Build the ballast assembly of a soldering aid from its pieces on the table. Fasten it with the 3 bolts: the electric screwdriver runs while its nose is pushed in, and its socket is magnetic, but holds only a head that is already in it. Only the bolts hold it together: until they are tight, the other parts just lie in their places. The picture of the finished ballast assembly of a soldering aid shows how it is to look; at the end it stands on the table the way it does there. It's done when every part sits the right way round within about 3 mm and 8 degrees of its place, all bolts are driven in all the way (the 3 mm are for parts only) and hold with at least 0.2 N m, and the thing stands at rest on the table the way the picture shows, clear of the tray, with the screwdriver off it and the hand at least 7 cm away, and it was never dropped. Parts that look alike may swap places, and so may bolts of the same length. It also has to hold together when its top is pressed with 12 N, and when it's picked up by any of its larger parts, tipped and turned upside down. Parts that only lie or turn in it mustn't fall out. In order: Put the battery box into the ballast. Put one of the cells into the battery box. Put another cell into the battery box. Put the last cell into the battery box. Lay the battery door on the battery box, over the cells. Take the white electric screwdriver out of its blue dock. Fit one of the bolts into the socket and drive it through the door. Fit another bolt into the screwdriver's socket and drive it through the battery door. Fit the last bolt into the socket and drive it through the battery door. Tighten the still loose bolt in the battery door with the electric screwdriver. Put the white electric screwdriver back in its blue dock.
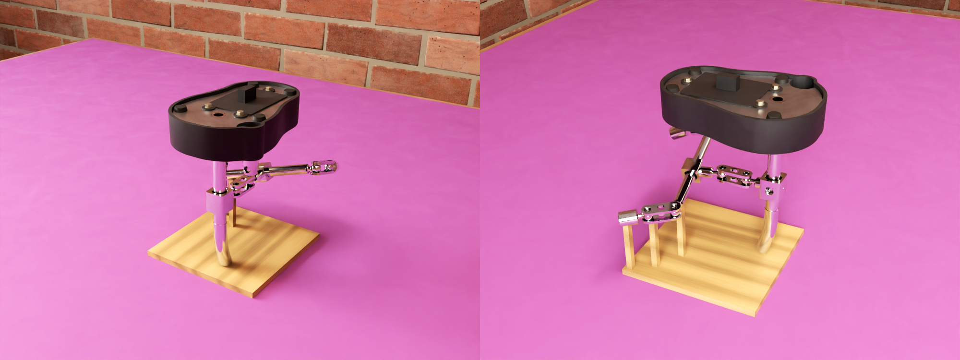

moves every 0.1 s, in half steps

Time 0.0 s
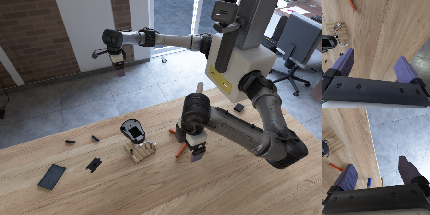C547 R444658460500600500460500592094e479645526 L523644337500600500540500408094e596633329

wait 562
R500496500 L500496500
R500488500 L500488500
R500474500e500474500 L500474500e500474500
R500462500e499458502 L500462500e503458499
R500450500e499446502 L500448500e504444497
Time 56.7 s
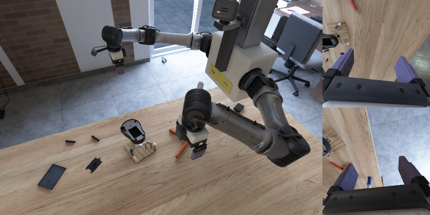C547 R444653460500600500460500592094e479641526 L523639337499600500540500408094e596628329

R500444500e499442502 L500444500e501440498
R500434500e500434500 L500434500e501434498
R498430499e498428499 L500430500e499430497
R500428500e497428501 L500428500e500426496
R500428500e497428501 L500430500e499426493
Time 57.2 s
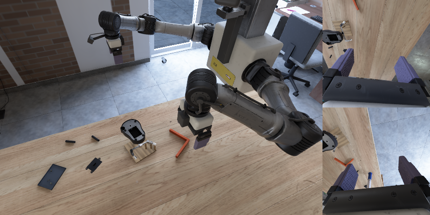C547 R444637460500600500460500592094e479624526 L523623337499600500540500408094e596611330

R500432500e495432502 L500432500e499430490
R500438500e495438502 L500438500e498436487
R500448500e494448503 L498448499e499446486
R500460500e492460502 L500460500e500456484
R500474500e492474502 L500474500e500470484
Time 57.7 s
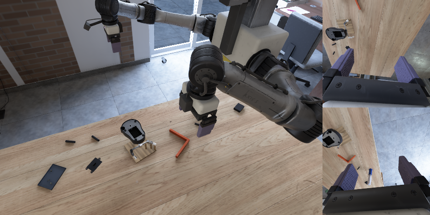C547 R444622460500600500460500592094e480609526 L523608337499600500540500408094e596597331

R500488500 L500488500e500484484
Re495496502
Le499498493
hold
hold
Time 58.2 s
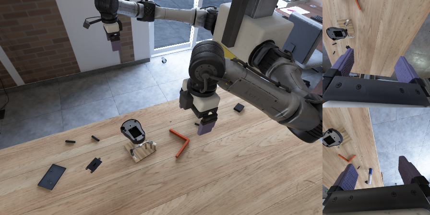C547 R444621460500600500460500592094e479607526 L523606337500600500540500408094e596595329

hold
hold
hold
hold
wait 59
R510498507 L502510508
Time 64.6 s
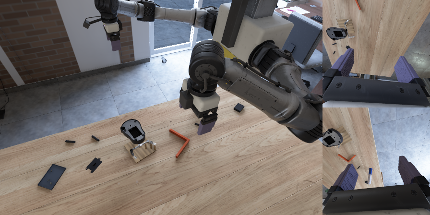C547 R444621460500600500460500592094e479607526 L523606337500600500540500408094e596595329

R526498523e501488539 L504528527500496500500e515494497
R547498544e507474572 L506552544500494500495e527488496
R566502558e514462596 L512568554500492500500e530492496
R576504566e521460604 L513578559500492500492
R580502571e530452605 L510582565500492500500
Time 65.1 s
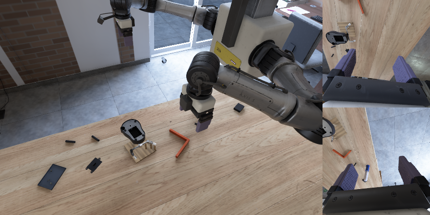C547 R457621471499600500460500592094e482601544 L525619347499600499544500410086e601594328

R575500568e532458592 L508584566502492501497
R564500555 L507584563503492499500
R546498536 L508580561502492501497
R523500517 L507582563500492500500
L507584563500490500497e481520501
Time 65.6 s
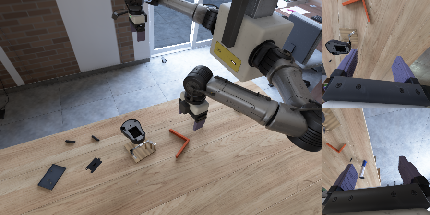C547 R471621483500600500460500592094e487596560 L527643365499600500551500414077e600602327

L506584565500490500500
L510582565500492500500
L513584568502492501500
L514586567502492501494
L516584563500492500500
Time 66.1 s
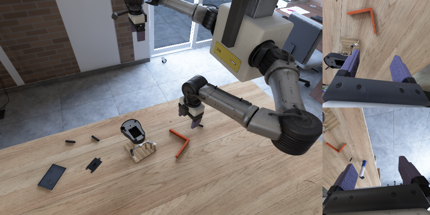C547 R471621483500600500460500592094e487596560 L530665382499600500558500419071e593609328

L518584564501492498500
L515584565500492500500e453536516
Re502496501 L511586567502492501495
L509586568502492501500
L510586569502490501497
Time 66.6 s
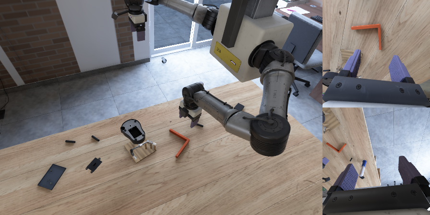C547 R471620483500600500460500592094e487595560 L534687399499600500564501423063e580618332

L511588572500490500500
R502500501 L515582574500492500497
L513582573500492500500
L513584568500492500497
L513586564500492500500
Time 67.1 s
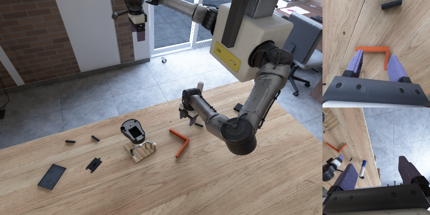C547 R471621483500600500460500592094e487596560 L537707416500600500569500428057e566636343

L511578556502492501500
L507564549502492501500e475552541
L505544537
L501520519
L501506503500500500503
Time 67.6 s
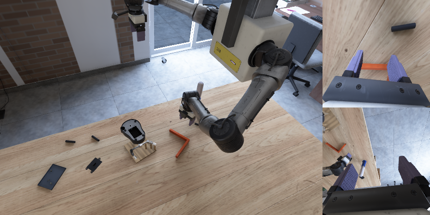C547 R471621483500600500460500592094e487596560 L539721427499600500573501432057e561648352

hold
hold
L499498502500500500495
hold
L500500500
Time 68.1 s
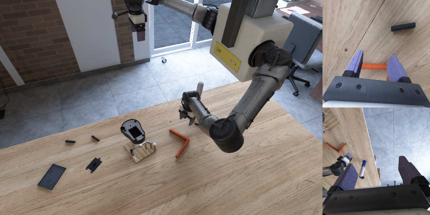C547 R471621483500600500460500592094e487596560 L539721427499600500573501432055e561648352

hold
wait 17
B499500500
B493500500
B483500500
B471500500
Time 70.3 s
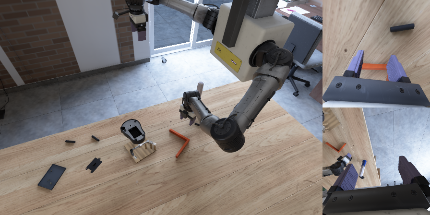C547 R473620484500600500460500592094e490596561 L540721427499600500573501432055e564648353

B461500500
B452501500
B444501500
B438500500
B433500500
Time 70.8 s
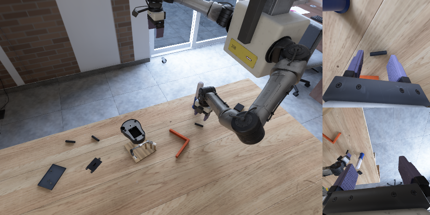C547 R496621493500600500460500592094e513596571 L564721437499600500573501432055e587648362

B430501500
B428501500
B428500500
B429500500
B433500500
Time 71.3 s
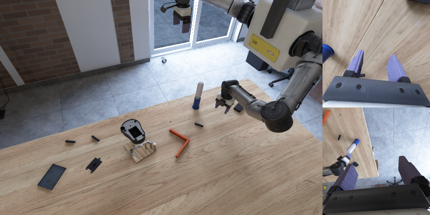C547 R530621508500600500460500592094e547596585 L598721452500600500573501432055e620648377

B438500500
B444501500
B452501500
B461500500
B470500500
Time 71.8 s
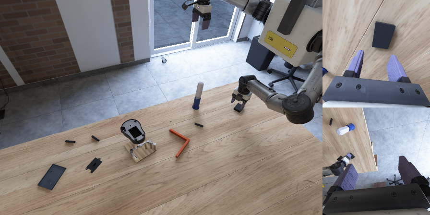C547 R554621518500600500460500592094e572596596 L622721461500600500573500432055e646648387

B480500500
hold
hold
hold
hold
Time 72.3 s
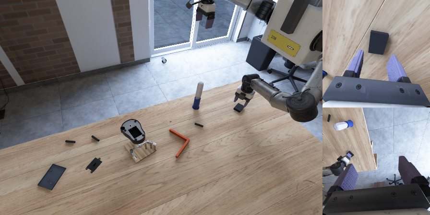C547 R559620520500600500460500592094e576596597 L627721464499600500573501432055e650648389

hold
hold
hold
hold
hold
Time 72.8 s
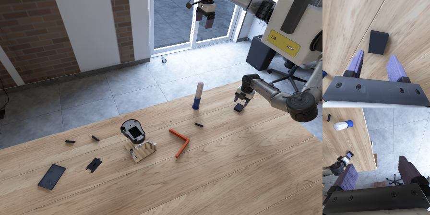C547 R560621520500600500460500592094e576596597 L628721464499600500573501432055e650648389

hold
hold
hold
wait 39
L502510501
L506526506
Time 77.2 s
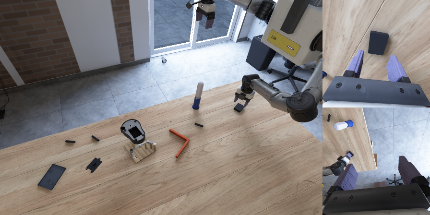C547 R560621520500600500460500592094e576596597 L628722464499600500573501432055e650649389

L509542509500498500500
L509546509
L506542506
L505532503
L504526502
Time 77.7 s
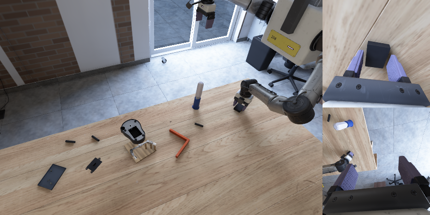C547 R560621520500600500460500592094e576596597 L630732466499600500574501432055e652656392

L501520503
L501514503e496504507
hold
hold
hold
L500500500500500500460
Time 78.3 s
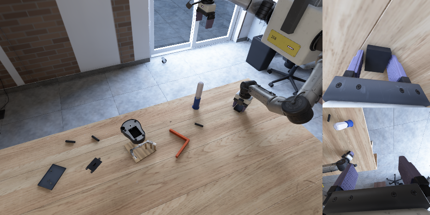C547 R560621520500600500460500592094e576596597 L630735466499600500574501432055e651657393

L500500500500500500460
L500500500500500500460
L500500500
hold
L500500500500500500460
L500500500500500500490
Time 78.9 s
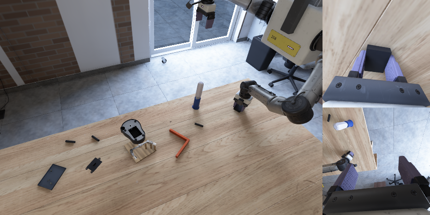C547 R560621520500600500460500592094e576596598 L630735466499600500574501432045e651657393

L500500500500500500490
L500500500500500500490
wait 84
R505506491500504500495 L500490500501500503500
R516518475500512500500 L498470499501500507500
R528534456503520499487 L494458494498498521500
R535546439504526497500 L487458491496498546500
R540554431507530495480 L482464490495498563500e532508479
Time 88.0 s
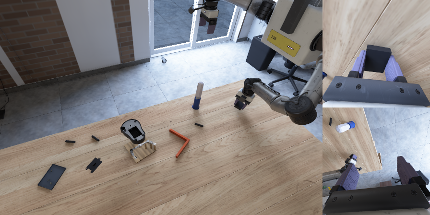C547 R564626512501600501472499596083e574597591 L628728465483599499573512433044e654655390

R543556428510530494500 L480466491496498571500
R546554427512532491490 L477464492497498573500
R547554425514532487500 L480462491497498573500e546534491
R548554424515532485492e489512407 L482460488494498574500
R548558424517532482500 L482458488494498574500e561546497
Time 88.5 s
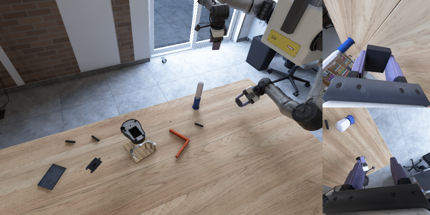C547 R575639495510599510496490599060e569600570 L623719463433574497557548433044e664662386

R549558426519532478492 L482456488494498574500e572552498
R552560428520530475500 L484452487492498573500
R553558431521530470492 L483446486492498573500
R549554431520532468500 L481442485492496573500e512518507
R549552431520532463492 L482438483492496573500
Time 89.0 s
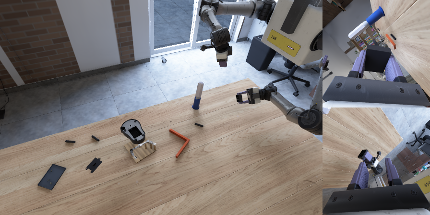C547 R589655475539589521521469593040e569610547 L618704459401513492515571431044e676671387

R553552427518532458500 L482432483492496573500
R557552424516532454492 L481422481491496570500
R555550427515532451500 L478410477492494566500
R549546435513528450495 L477408476494494553500
R539538444510524456500 L481422481495496534500e483476489
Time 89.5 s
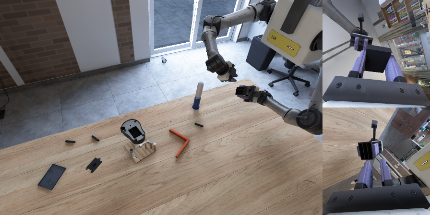C547 R602668456577562517527445579019e575630529 L613683454411456489478564426044e674670387

R527524458505518469500 L488446484496496516500
R514512478501510485500 L495474493
hold
R499500502500500500500
hold
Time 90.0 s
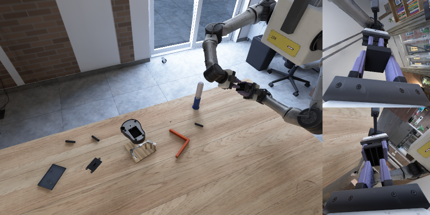C547 R606671451586550512525439575019e578637525 L612676453414450488474561425044e673667386

hold
hold
hold
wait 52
R508508502
R518518505499502497500e498506508
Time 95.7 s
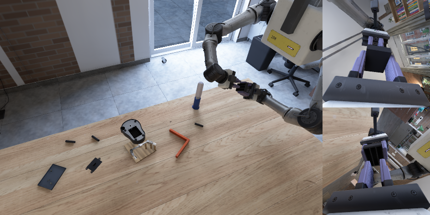C547 R606671451586550512525439575019e578637526 L612676452414450488474561425044e673667386

R525522509
R524520506
R520516504
R517510502
R513508500
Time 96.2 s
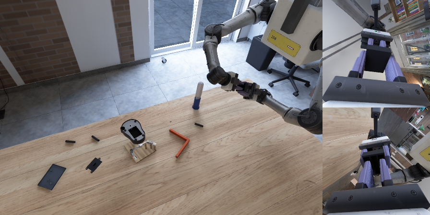C547 R612676452587549511525439575019e578639528 L612676452414450488475561425044e673667386

R512508499
R510508499
R509506500
hold
R499500502500500500481
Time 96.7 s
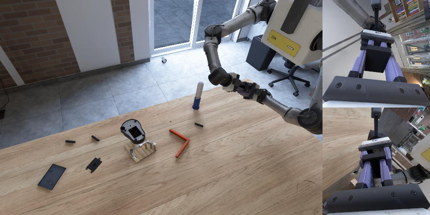C547 R614677452587549511525439575019e579640528 L612676452414450488474561425044e673667386

R498498499
hold
hold
hold
R500500500
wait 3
